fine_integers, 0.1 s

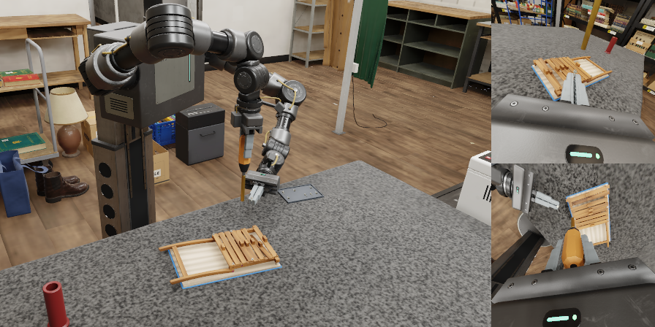R 488 -158 297, -2 -3 -100, 73 -69 0, 31. L 487 -87 100, 17 -97 -16, -99 -17 0, 2. Base. Camera 1020 -1185 829, -41 80 -44, 88 48 5
48778,-15803,29744,28683,12400,-451,3122,48696,-8681,10046,14625,-12316,12427,198,0,0,0

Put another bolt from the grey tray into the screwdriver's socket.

48758,-11698,29626,28690,12431,-419,0,48668,-8688,10079,14625,-12321,12429,337,2,0,1
